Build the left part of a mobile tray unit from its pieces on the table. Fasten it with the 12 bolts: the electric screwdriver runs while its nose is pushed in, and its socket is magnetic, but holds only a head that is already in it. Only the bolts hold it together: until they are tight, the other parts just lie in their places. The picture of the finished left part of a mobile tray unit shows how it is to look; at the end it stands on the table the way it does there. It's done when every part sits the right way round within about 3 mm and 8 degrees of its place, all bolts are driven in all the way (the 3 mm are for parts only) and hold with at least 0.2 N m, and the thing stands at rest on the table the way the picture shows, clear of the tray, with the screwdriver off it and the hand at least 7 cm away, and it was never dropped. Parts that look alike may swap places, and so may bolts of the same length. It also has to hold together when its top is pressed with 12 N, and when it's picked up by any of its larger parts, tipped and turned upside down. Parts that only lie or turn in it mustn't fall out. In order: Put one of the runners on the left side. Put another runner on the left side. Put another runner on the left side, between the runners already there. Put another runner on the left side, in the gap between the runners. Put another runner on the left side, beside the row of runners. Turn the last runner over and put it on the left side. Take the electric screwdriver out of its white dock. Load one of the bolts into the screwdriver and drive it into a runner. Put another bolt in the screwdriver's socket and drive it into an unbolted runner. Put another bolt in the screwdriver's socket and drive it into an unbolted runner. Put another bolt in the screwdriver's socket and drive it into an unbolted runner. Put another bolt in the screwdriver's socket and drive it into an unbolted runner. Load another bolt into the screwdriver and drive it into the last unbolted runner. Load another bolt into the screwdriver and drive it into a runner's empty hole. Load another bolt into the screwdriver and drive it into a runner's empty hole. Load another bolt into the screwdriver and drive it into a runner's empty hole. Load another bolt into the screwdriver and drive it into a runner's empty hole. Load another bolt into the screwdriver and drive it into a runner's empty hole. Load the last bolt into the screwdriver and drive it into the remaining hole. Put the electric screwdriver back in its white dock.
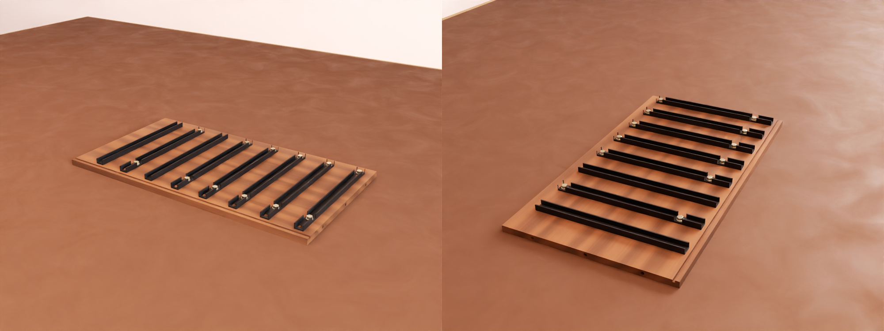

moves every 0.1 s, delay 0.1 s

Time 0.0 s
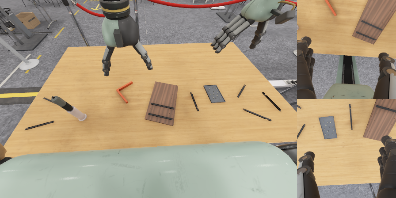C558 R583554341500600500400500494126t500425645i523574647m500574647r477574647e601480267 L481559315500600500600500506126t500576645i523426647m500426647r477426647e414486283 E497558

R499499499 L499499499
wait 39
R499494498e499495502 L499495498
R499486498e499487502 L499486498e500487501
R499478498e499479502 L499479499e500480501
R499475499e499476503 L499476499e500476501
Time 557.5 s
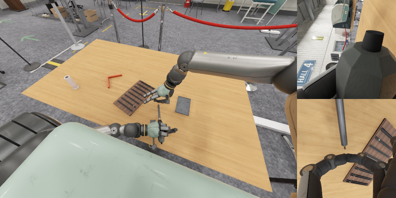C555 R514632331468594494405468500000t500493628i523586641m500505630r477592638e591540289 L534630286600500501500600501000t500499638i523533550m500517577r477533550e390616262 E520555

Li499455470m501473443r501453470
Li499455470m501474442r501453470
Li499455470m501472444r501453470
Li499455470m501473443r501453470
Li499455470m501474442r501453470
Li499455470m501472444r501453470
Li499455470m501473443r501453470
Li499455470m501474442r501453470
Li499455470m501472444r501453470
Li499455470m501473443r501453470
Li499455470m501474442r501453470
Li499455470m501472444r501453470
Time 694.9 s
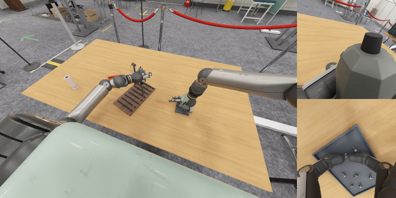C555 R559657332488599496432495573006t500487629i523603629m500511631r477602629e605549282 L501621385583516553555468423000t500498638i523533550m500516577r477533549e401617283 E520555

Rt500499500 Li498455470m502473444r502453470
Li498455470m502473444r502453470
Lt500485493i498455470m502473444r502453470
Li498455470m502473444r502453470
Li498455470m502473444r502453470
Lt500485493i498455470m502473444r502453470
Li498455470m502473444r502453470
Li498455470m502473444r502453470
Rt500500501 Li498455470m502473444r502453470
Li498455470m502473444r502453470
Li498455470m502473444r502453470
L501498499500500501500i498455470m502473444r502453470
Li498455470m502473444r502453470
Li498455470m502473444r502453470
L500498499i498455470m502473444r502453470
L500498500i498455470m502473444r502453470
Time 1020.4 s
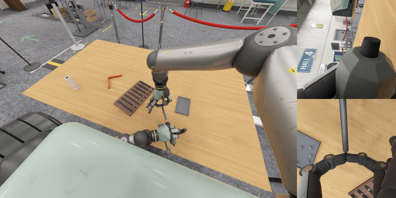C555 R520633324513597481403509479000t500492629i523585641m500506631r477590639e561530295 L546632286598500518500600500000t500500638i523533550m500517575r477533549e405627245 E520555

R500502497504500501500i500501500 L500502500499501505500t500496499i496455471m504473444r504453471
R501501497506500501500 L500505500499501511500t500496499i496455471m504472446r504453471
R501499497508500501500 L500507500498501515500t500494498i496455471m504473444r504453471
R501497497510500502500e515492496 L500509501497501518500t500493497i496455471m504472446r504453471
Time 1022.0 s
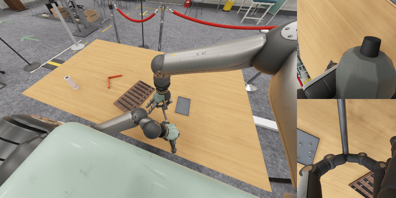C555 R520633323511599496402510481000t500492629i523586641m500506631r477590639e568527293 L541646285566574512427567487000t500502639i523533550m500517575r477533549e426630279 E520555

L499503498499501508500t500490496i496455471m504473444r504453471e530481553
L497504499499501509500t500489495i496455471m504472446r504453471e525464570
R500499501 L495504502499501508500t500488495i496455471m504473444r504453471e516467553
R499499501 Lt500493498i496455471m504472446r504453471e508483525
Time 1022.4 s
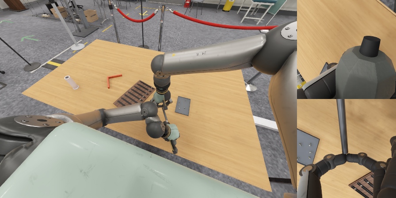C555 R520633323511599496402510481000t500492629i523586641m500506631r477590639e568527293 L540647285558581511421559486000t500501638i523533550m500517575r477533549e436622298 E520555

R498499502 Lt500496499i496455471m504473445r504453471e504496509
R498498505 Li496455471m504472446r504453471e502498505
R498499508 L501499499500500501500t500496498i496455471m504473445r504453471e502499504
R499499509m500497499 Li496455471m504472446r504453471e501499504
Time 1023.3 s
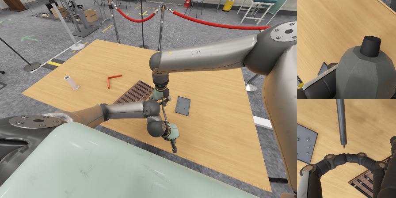C555 R519634328511599496402510481000t500492629i523586641m500505630r477590639e565528294 L540648285556582510419557486000t500503639i523533550m500517575r477533549e438618304 E520555

Li496455471m504472446r504453471e500500503
Li496455471m504472446r504453471e500500503
Li496455471m504472446r504453471e500500503
Li496455471m504472446r504453471e500500503
Li496455471m504472446r504453471e500500503
Li496455471m504472446r504453471e500500503
Li496455471m504472446r504453471e500500503
Li496455471m504472446r504453471e500500503
L500499499i496455471m504472446r504453471e500500503
Li496455471m504472446r504453471e500500503
Li496455471m504472446r504453471e500500503
Li496455471m504472446r504453471e500500503
Li496455471m504472446r504453471e500500503
Li496455471m504472446r504453471e500500503
Li496455471m504472446r504453471e500500503
Li496455471m504472446r504453471e500500503
Li496455471m504472446r504453471e500500503
Li496455471m504472446r504453471e500500503
Li496455471m504472446r504453471e500500503
Li496455471m504472446r504453471e500500503
Li496455471m504472446r504453471e500500503
Li496455471m504472446r504453471e500500503
Li496455471m504472446r504453471e500500503
Li496455471m504472446r504453471e500500503
Li496455471m504472446r504453471e500500503
Li496455471m504472446r504453471e500500503
Li496455471m504472446r504453471e500500503
Li496455471m504472446r504453471e500500503
Li496455471m504472446r504453471e500500503
Li496455471m504472446r504453471e500500503
Li496455471m504472446r504453471e500500503
Li496455471m504472446r504453471e500500503
Li496455471m504472446r504453471e500500503
Li496455471m504472446r504453471e500500503
Li496455471m504472446r504453471e500500503
Li496455471m504472446r504453471e500500503
Li496455471m504472446r504453471e500500503
Li496455471m504472446r504453471e500500503
Li496455471m504472446r504453471e500500503
Li496455471m504472446r504453471e500500503
Li496455471m504472446r504453471e500500503
Li496455471m504472446r504453471e500500503
Li496455471m504472446r504453471e500500503
Li496455471m504472446r504453471e500500503
Li496455471m504472446r504453471e500500503
Li496455471m504472446r504453471e500500503
Li496455471m504472446r504453471e500500503
Li496455471m504472446r504453471e500500503
Li496455471m504472446r504453471e500500503
Li496455471m504472446r504453471e500500503
Li496455471m504472446r504453471e500500503
Li496455471m504472446r504453471e500500503
Li496455471m504472446r504453471e500500503
Li496455471m504472446r504453471e500500503
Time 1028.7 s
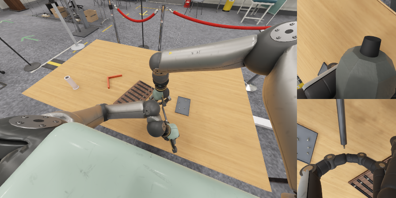C555 R519634328511599496402510481000t500492629i523586641m500505630r477591639e565528294 L540648285556582510419557486000t500503639i523533550m500517575r477533549e438618304 E520555

Li496455471m504472446r504453471e500500503
Li496455471m504472446r504453471e500500503
Li496455471m504472446r504453471e500500503
Li496455471m504472446r504453471e500500503
Li496455471m504472446r504453471e500500503
Li496455471m504472446r504453471e500500503
Li496455471m504472446r504453471e500500503
Li496455471m504472446r504453471e500500503
Li496455471m504472446r504453471e500500503
Li496455471m504472446r504453471e500500503
Li496455471m504472446r504453471e500500503
Li496455471m504472446r504453471e500500503
Li496455471m504472446r504453471e500500503
Li496455471m504472446r504453471e500500503
Li496455471m504472446r504453471e500500503
Li496455471m504472446r504453471e500500503
Li496455471m504472446r504453471e500500503
Li496455471m504472446r504453471e500500503
Li496455471m504472446r504453471e500500503
Li496455471m504472446r504453471e500500503
Li496455471m504472446r504453471e500500503
Li496455471m504472446r504453471e500500503
Li496455471m504472446r504453471e500500503
Li496455471m504472446r504453471e500500503
Li496455471m504472446r504453471e500500503
Li496455471m504472446r504453471e500500503
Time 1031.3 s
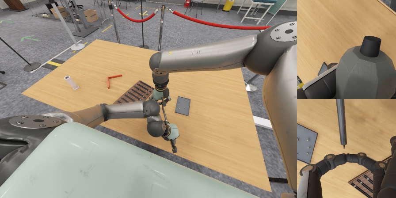C555 R519634328511599496402510481000t500492629i523586641m500505630r477591639e565528294 L540648285556582510419557486000t500503639i523533550m500517575r477533549e438618304 E520555

Li496455471m504472446r504453471e500500503
Li496455471m504472446r504453471e500500503
Li496455471m504472446r504453471e500500503
R500499500 Li496455471m504472446r504453471e500500503
R500499505 Li496455471m504472446r504453471e500500503
R500498511500498500500i500501500r500503498 Li496455471m504472446r504453471e500500503
R502493517500494500500t500500499i500505497m500499499r500504497 Li496455471m504472446r504453471e500500503
R506487521500490500500t500497500i500512492m500503500r500504497 Li496455471m504472446r504453471e500500503
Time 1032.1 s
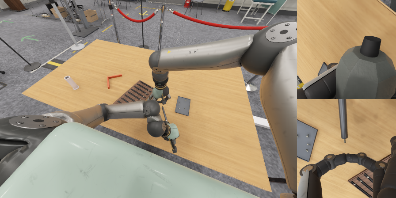C555 R518633332511599496403510478000t500492629i523587641m500505630r477592638e563528294 L540648285556582510419557486000t500503639i523533550m500517575r477533549e438618304 E520555

R513482522499483500500t500495500i500514489m500506500r500510492 Li496455471m504472446r504453471e500500503
R519480520498476500500i500510492 L500498500500499500500i496455471m504472446r504453471e500498505
R525481515497471500500 L503494502498497499500i496455471m504472446r504453471e499493511
R528484510497467500500 L505488507494494497500i496455471m504472446r504453471e498489514
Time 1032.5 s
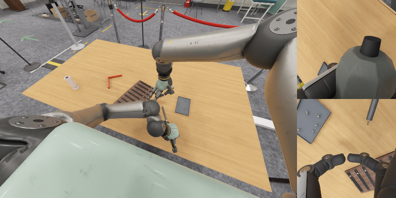C555 R525625341512599497413509451004t500488629i523599633m500510630r477600632e561523293 L540647286557582510420558485000t500503639i523533550m500517575r477533549e438617305 E520555

R529490508497466500500i500504496 L507480514489489495500i496455471m504472446r504453471
R529497507497467500500e513497497 L508473521484484493500i496455471m504472446r504453471
R530501507497467500500 L507466530481480490500t500493498i496455471m504472446r504453471
R531505506497467500500i500502498e517506500 L505462539478478488500t500492497i496455471m504472446r504453471
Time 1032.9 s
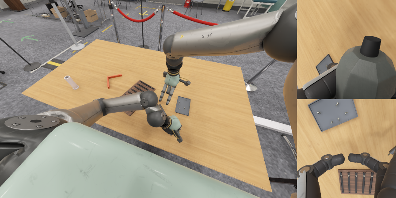C555 R537622345513599498448505415006t500488628i523599633m500511630r477601630e565517290 L543638293563577507431560459000t500503639i523533549m500517575r477533549e436613309 E520555

R530508505497467500500 L501461545478477487500i496455471m504472446r504453471
R530512505497467500500e519512501 L496462548479477486500t500494498i496455471m504472446r504453471
R530515504497466500500i500502498e522517502 L489464552479476486500i496455471m504472446r504453471e469498492
R530519503497467500500e522520502 L482469555479476486500i496455471m504472446r504453471
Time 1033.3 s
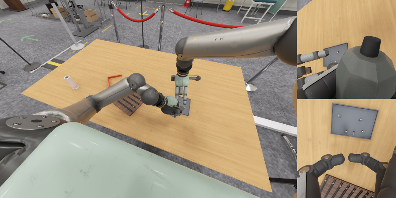C555 R551627348514599500496500400006t500487628i523597634m500511630r477601630e573519290 L542621314576565507465550421000t500503639i523533549m500517575r477533549e426609310 E520555

R530524503498469500500e522524501 L476473558480476485500i496455471m504472446r504453471
R529530502498470500500e523530501 L468476561481475484500i496455471m504472446r504453471
R525533500498473500500e518531501 L459482560483475483500i496455471m504472446r504453471
R521533499498478500500e513529501 L451487558484475483500i496455471m504472446r504453471
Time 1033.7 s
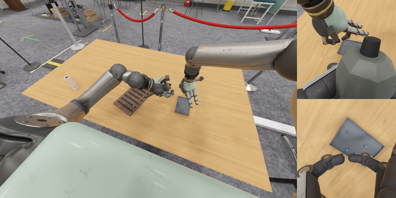C555 R563638350513599502541496409006t500487628i523596635m500511630r477601630e583529290 L530610340584550519507526404000t500503639i523533549m500517575r477533549e411608304 E520555

R515531498499485500500e509528502 L440491558485474483500i496455471m504472446r504453471
R510524499500491500500e506524502 L432494557487473483500i496455471m504472446r504453471
R505516498 L425501551488473482500i496455471m504472446r504453471
R501509499e501513501 L421506544491474483500i496455471m504472446r504453471
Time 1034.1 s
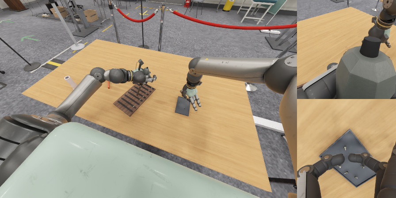C555 R569652350513599502558494419006t500487628i523596635m500511630r477601630e588541290 L503607365584534543547498412000t500503639i523533549m500517575r477533549e394609288 E520555

L416509537493475484500i496455471m504472446r504453471e485512452
L416511531495476485500i496455471m504472446r504453471
R501498499 L428513521497480488500i496455471m504472446r504453471
L442514513498484491500i496455471m504472446r504453471
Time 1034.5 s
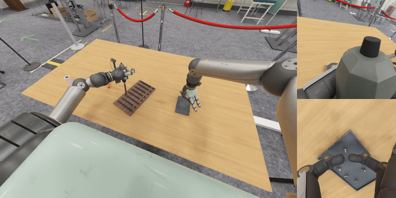C555 R569652350513599503558495419006t500487628i523596635m500511630r477601630e589544290 L467610382570520568571475434000t500503639i523533549m500517575r477533549e387611267 E520555

R501500498500499500500 L461516507499489495500i496455471m504472446r504453471
L477516503499493497500i496455471m504472446r504453471
L491512501499496499500i496455471m504472446r504453471
L499507499i496455471m504472446r504453471
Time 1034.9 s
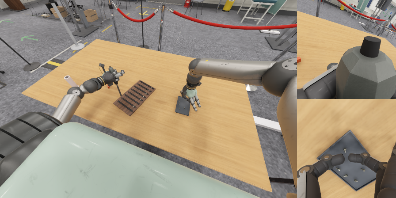C555 R569653350513599502559494419006t500487628i523596635m500511630r477601630e589544290 L451617385562516577577468445000t500503639i523533549m500517575r477533549e389615257 E520555

Li496455471m504472446r504453471
L501500498i496455471m504472446r504453471
Li496455471m504472446r504453471
Li496455471m504472446r504453471
L501498499i496455471m504472446r504453471
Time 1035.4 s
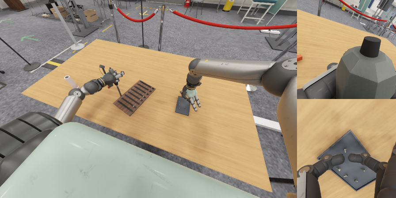C555 R569653350513599502559494419006t500487628i523596635m500511630r477601630e589544290 L451619385561516578578468446000t500503639i523533549m500517575r477533549e390616255 E520555

L501498499499500500500i496455471m504472446r504453471
Li496455471m504472446r504453471
Li496455471m504472446r504453471
Li496455471m504472446r504453471
Li496455471m504472446r504453471
Li496455471m504472446r504453471
Li496455471m504472446r504453471
Li496455471m504472446r504453471
Li496455471m504472446r504453471
Li496455471m504472446r504453471
Li496455471m504472446r504453471
Li496455471m504472446r504453471
Li496455471m504472446r504453471
Li496455471m504472446r504453471
Li496455471m504472446r504453471
Li496455471m504472446r504453471
Li496455471m504472446r504453471
Li496455471m504472446r504453471
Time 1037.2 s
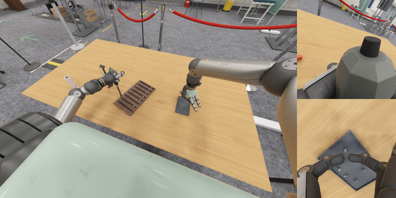C555 R569653350513599502559494419006t500487628i523596635m500511630r477601630e589544290 L451619385561516578578468446000t500503639i523533549m500517575r477533549e390616256 E520555

Li496455471m504472446r504453471
Li496455471m504472446r504453471
Li496455471m504472446r504453471
Li496455471m504472446r504453471
Li496455471m504472446r504453471
Li496455471m504472446r504453471
Li496455471m504472446r504453471
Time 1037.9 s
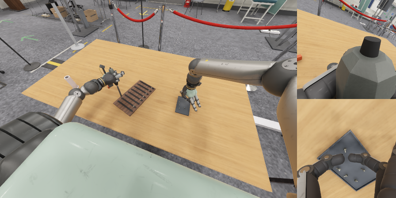C555 R569653350513599502559494419006t500487628i523596635m500511630r477601630e589544290 L451619385561516578578468446000t500503639i523533549m500517575r477533549e390616256 E520555

Li496455471m504472446r504453471
Li496455471m504472446r504453471
Li496455471m504472446r504453471
Li496455471m504472446r504453471
Li496455471m504472446r504453471
Li496455471m504472446r504453471
Li496455471m504472446r504453471
Li496455471m504472446r504453471
Li496455471m504472446r504453471
